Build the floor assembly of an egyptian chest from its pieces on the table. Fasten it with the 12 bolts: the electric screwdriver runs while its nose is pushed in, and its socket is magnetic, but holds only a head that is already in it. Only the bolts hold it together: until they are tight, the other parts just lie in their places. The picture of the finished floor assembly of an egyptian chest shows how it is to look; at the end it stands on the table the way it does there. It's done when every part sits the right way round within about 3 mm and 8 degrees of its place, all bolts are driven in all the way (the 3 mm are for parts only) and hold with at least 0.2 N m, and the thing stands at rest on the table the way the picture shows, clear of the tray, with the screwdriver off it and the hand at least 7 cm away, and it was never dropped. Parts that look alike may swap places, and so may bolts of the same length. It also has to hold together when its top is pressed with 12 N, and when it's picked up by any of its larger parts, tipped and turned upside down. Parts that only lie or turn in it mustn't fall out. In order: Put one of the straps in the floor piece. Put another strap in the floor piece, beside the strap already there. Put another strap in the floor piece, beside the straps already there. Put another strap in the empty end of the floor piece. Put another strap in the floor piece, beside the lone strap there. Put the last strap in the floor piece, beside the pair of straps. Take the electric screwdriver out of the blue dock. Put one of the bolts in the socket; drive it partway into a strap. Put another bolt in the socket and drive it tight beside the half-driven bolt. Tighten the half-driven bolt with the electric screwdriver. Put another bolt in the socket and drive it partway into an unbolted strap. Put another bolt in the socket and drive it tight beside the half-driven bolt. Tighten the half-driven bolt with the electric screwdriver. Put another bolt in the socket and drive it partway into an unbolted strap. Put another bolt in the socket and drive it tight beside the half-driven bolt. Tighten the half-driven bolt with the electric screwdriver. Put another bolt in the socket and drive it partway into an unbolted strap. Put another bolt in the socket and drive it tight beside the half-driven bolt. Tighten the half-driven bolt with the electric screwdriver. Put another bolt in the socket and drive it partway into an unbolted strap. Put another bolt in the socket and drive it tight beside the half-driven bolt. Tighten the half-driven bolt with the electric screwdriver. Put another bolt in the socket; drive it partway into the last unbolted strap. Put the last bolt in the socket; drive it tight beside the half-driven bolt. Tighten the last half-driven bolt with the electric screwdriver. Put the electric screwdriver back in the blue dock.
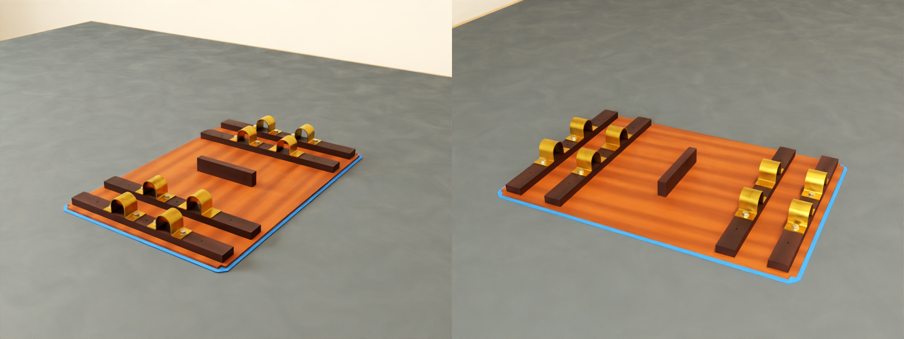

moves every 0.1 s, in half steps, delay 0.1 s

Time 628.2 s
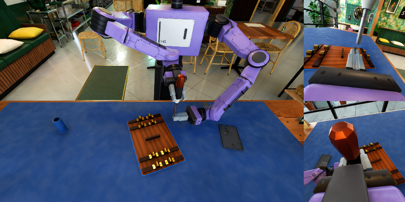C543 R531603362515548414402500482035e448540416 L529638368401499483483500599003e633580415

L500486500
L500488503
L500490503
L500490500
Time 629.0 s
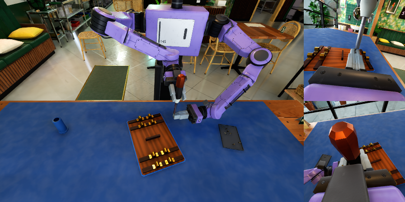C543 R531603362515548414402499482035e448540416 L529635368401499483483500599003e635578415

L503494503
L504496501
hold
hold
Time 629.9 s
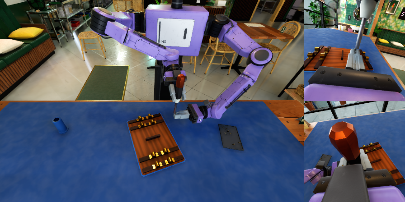C543 R531603362515548414402500482035e448540416 L530635368401499483483500599003e635578415

L497504508
hold
L500500503
hold
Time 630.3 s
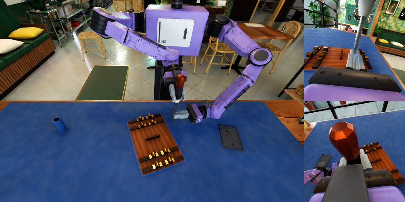C543 R531603362515548414402500482035e448540416 L529636369401499483483500599003e635579415

hold
hold
L500498500499500499490
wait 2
L500498503
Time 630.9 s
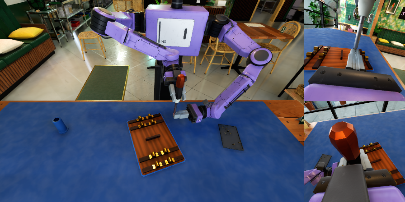C543 R531603362515548414402500482035e448540416 L529636369401499483483500599002e635578415

L500496503
L499492501
L499490501
L499490501
L499488501
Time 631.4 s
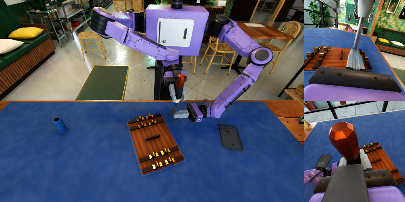C543 R531603362515548414402499482035e448540416 L529635369401500483483500599002e636578416

L499486501
L500486500500500503500
L500486500
L499486499
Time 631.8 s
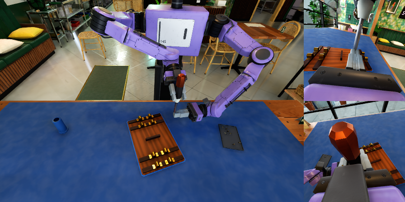C543 R531603362515548414402499482035e448540416 L529634369401500483483500599002e636577416

R499506501
hold
hold
hold
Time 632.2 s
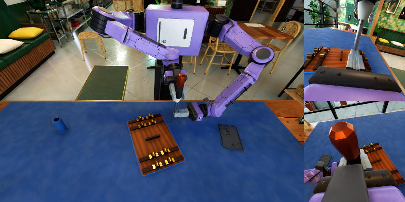C543 R531602362516548414402500482035e448540417 L529633369401500483483500599002e636576415

L501500501
L501506501
L501508501
hold
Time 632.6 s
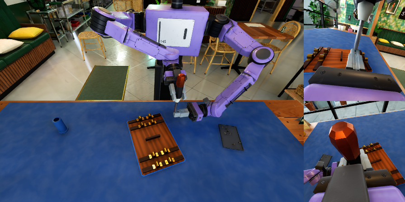C543 R531603362516548414402500482035e448540416 L529633369401499483483500599002e636577416

hold
hold
hold
hold
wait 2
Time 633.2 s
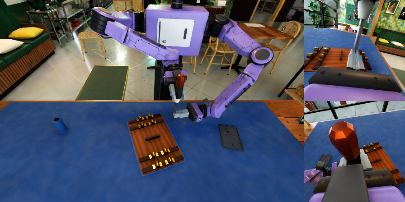C543 R531603362515548414402500482035e448540416 L529634369401499483483500599001e636578416

hold
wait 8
L500496500499500501515
L500498500499500501509
hold
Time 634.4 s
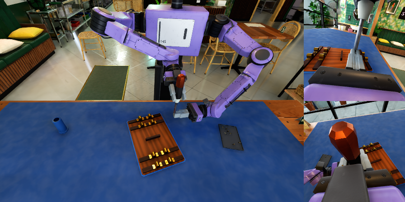C543 R531603362515549414402500482035e448540416 L529634369401499483483501599016e636577416

hold
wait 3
L501502501
L506506503
R500496500 L514510503
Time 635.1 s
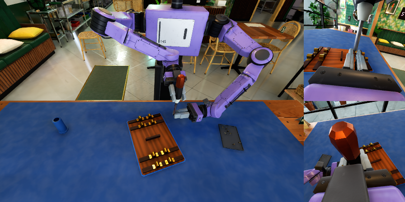C543 R531604362515548414402500482035e448541416 L529634369401499483483501599011e636578416

R500492500 L525514506
R499490496 L542512506501500499500
R500492489500498500500 L559508506
R499500467500496500500 L561506493501500493500
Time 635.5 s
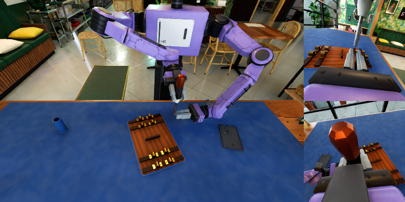C543 R531603362515548414402499482035e448540417 L534636370401499483483500599010e638577418

R496512439500494500500 L547508476502500487500
R494524411500490500500 L517510446503500477500
R490532390500488500500e493546496 L491514419505500468500
R490536378501486499500 L470518398507500459500
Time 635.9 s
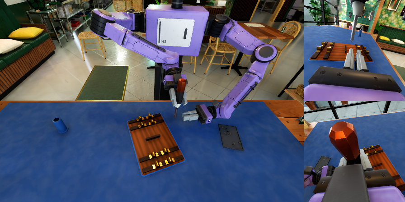C543 R531605351518549415402499479035e447545416 L541638365402508483483500599010e638573416

R490538375501486499500 L463520388509500455500
R491538380500486500500 L463520388507500456500
R491536380500486500500e528550486 L464520395505500459497
R492538395499488499500 L467524415503498466500
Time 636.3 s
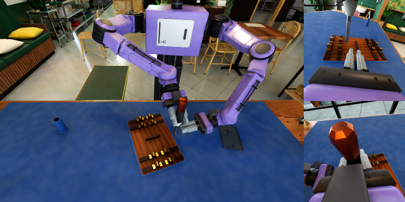C543 R530612330525549417404499471035e450553414 L536642346407532485484499599010e622566405

R494542414499490499500 L468530436503498475500
R493546445497492500500 L471538459502498484500
R496544470 L472542480
R497538491 L480542494
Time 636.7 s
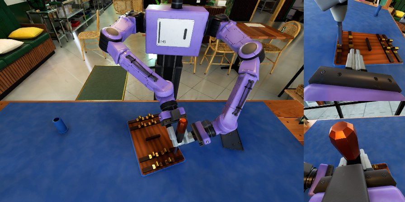C543 R529620315530549418406500466035e455561413 L531647335412545485484500599005e609568402

R500530500 L484534501
R500518503 L490522501
hold
hold
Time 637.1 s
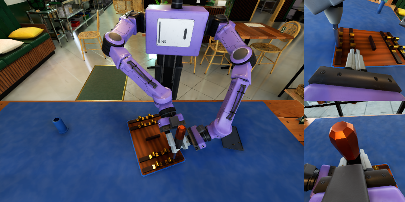C543 R529625315530548418406499465035e456564413 L528653335412546485483500599005e605573402

hold
hold
hold
hold
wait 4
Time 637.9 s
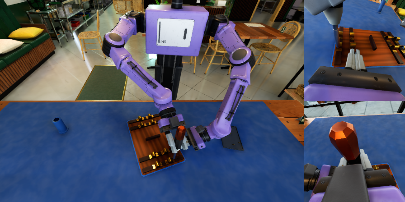C543 R529625315530549418406499465035e456564413 L528653335412546485483500599005e605573402

hold
hold
hold
hold
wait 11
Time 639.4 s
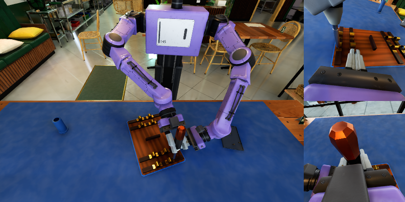C543 R529625315530549418406499465035e456564413 L528653335412546485483500599005e605573402

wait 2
R499500501
R499502501501500499500
R499506501
R499506501
R499506501
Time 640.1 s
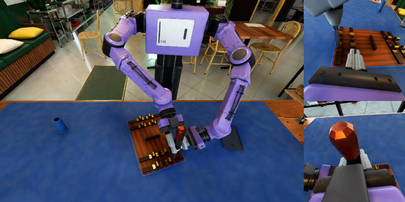C543 R529626315530549418406500465035e456564413 L528653335412546485483500599005e605573402

R500506500
R500506500
R500506500
R500504503
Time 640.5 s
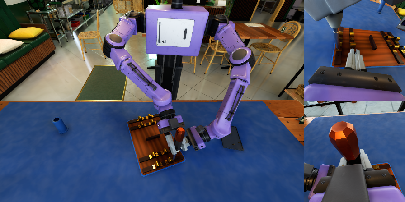C543 R528627314530549418406500465035e457565413 L528653335412546485483500599005e605573402

R500504503
R500504503
hold
R499504501501500501500
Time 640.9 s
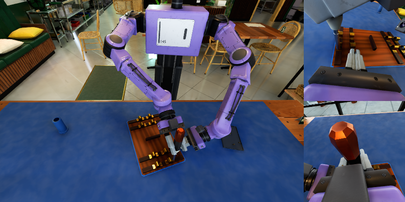C543 R528628315530548418406500465035e457566413 L528653335412546485483500599005e605573402

hold
hold
hold
R500498500
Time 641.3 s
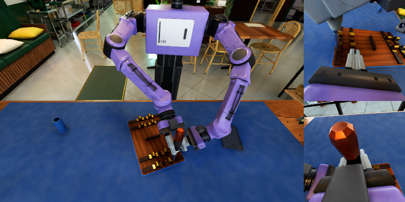C543 R528629315530549418406500465035e457566413 L528653335412546485483500599005e605573402

hold
hold
hold
R500500500
R500504500
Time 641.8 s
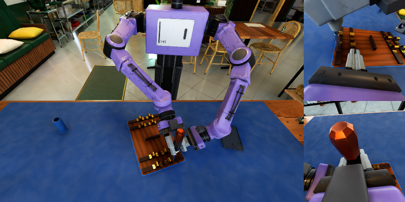C543 R528629314530549418406500465035e457566413 L528653335412546485483500599005e605573402

R500504500
hold
R500502500
R501502499
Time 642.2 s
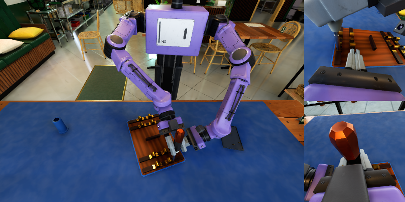C543 R528629314530549418406500465035e457566413 L528653335412546485483500599005e605573402

R504502499
hold
R504502499
hold
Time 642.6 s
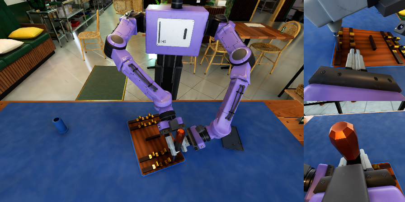C543 R529629314530550418406499465035e458566413 L528653335412546485483500599005e605573402

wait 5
R500502500
R496502501
R493502504
hold
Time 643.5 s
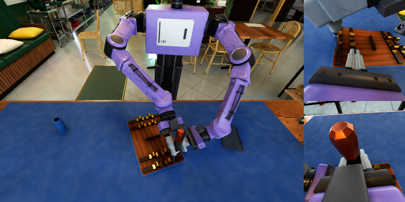C543 R528629314530549418406499465035e457566413 L528653335412546485483500599005e605573402

R494504503
R493504501
R493504501
R493504501
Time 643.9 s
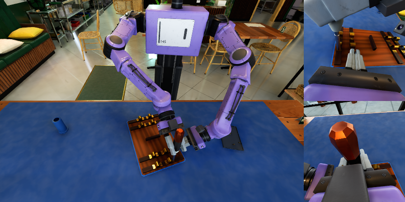C543 R528629315531548418406500465035e456566413 L528653335412546485483500599005e605573402

hold
hold
hold
hold
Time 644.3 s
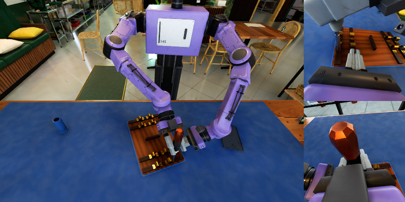C543 R528629315531548418406501465035e456566413 L528653335412546485483500599005e605573402

hold
R496504501
R500504500
R501504501
R501506501 L500504500
R500508500 L500508500
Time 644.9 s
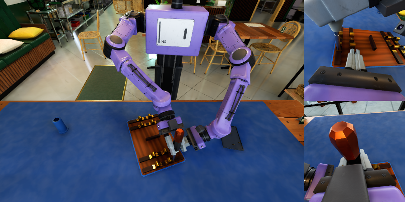C543 R528629315530548418406500465035e457566413 L528653335412546485483500599005e605573402

R499510501 L500510500
R499512501 L500510500
L500510500
L500508500
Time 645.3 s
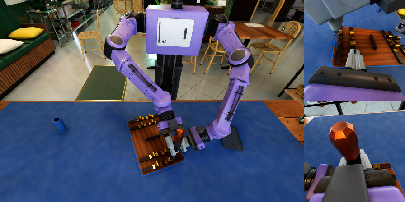C543 R528630315530548418406500465035e457567413 L528654335412546485483500599005e604574402

L499508499
L499506499
L500508500
L500508500501500499500
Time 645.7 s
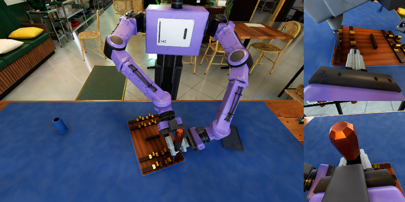C543 R528630315530548418406500465035e457567413 L528655335412545485483500599005e604575402

R500504500
R500500500 L500510500
hold
R500500500
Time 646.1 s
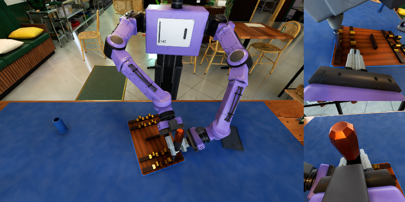C543 R528629315530548418406499465035e457566413 L528655335412545485483500599005e603575402

hold
hold
hold
hold
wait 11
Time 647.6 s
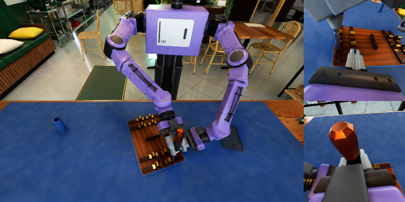C543 R528629315530549418406499465035e457566413 L528655335412545485483500599005e603575402

hold
hold
hold
hold
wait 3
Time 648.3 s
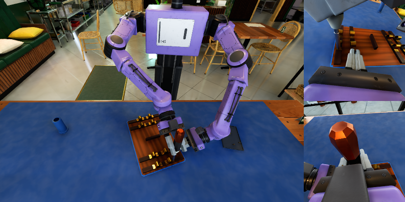C543 R528629315530549418406499465035e457566413 L528655335412545485483500599005e603575402

hold
hold
hold
hold
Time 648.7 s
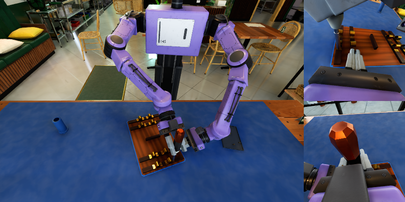C543 R528629315530549418406499465035e457566413 L528655335412545485483500599005e603575402

hold
hold
hold
hold
hold
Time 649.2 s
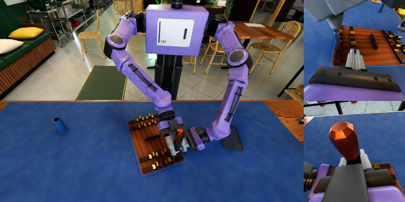C543 R528629315530549418406499465035e457566413 L528655335412545485483500599005e603575402

hold
hold
hold
hold
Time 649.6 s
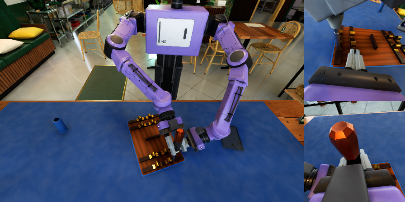C543 R528629315530549418406499465035e457566413 L528655335412545485483500599005e603575402

hold
hold
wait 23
R499496499e496502501
R499490499
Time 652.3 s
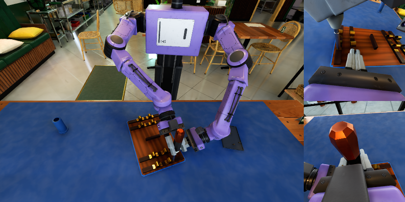C543 R528629315530549418406499465035e457566413 L528655335412545485483500599005e603575402

R499480499
R497470500
R497458500
R499450499
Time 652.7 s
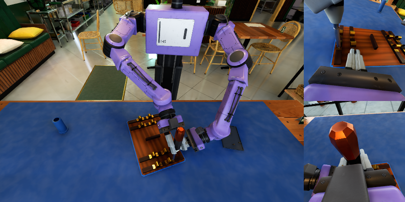C543 R528625315530549418406500465035e456564413 L528655335412545485483500599005e603575403

R499434499
R500426503 L501508501
R498424516500502500500 L507498504
R500434531500504500500e474454508 L513484504
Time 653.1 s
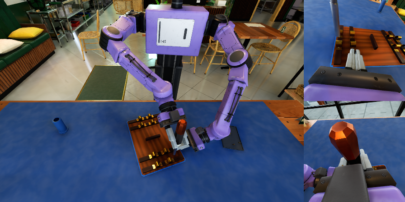C543 R528614315530549418406500465035e454555413 L528655335412545485483500599005e604575402

R502450557500506500500 L521466507500502497500
R508462582500508500500 L527448507497502497505
R510472605500510500500 L534446509489506494500
R510482619500512500500e476470513 L538454507480512491500
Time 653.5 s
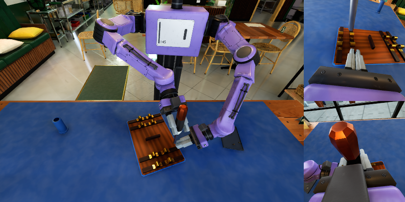C543 R528606327527549417405500469035e448548415 L532648336413547485484502599009e611567402

R513488625500514500500 L544470505468520484500
R512492626500514500500 L547484502458528477500
R513494622500514500500e503472503 L548496503451536473500
R510492613500512500500 L551500506445540470500
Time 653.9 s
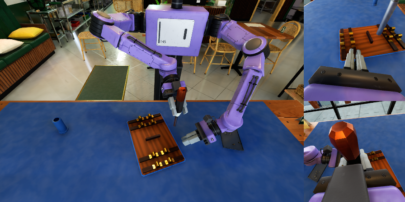C543 R530604348520549415403500477035e446542417 L540644336417554486500525597009e616560402

R509494592500510500500 L551504506445544470500
R508494571500508500500 L552504505445546470500
R505498542 L554504503445548470500
L555504505448550470500
